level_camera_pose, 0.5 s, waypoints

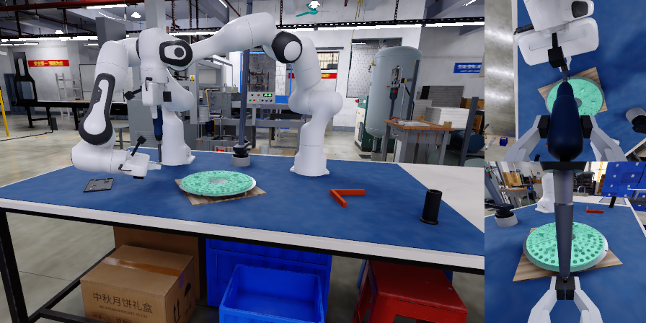R -317 277 1009, 95 17 25, 26 0 -97, 2. L -309 83 1014, 1 100 0, -3 0 100, 36. Camera 380, 0 24 97, 100 -1 0
R421569502595517525526500403002 L423521503501600500497500600036

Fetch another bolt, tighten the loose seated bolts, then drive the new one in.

R421569502595517525526500403000 L423522503501600500497500600027
